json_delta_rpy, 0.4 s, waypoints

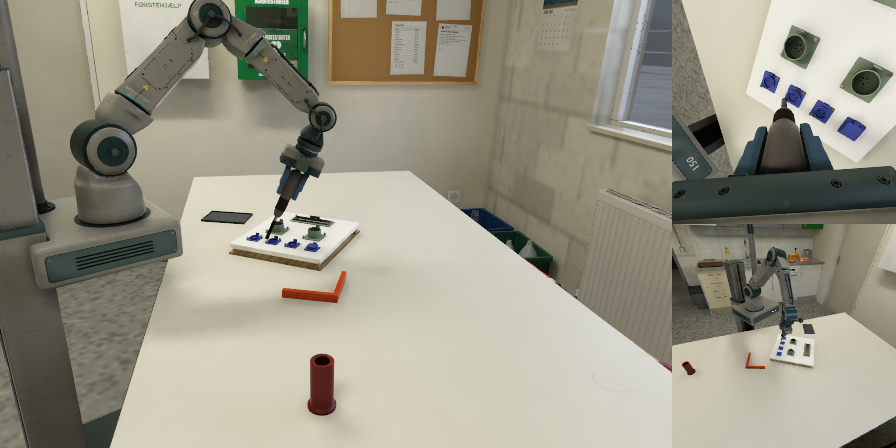R 486 -96 179, -35 22 -91, 77 -48 -42, 34. Base. Camera -253 -1186 569, 60 72 -34, 77 -64 2

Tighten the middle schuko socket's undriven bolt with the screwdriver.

{"arm": {"position": {"x": -0.9, "y": 3.0, "z": 19.0}, "rotation": {"roll": -1.3, "pitch": -2.0, "yaw": -8.2}, "grip": 0.22}}
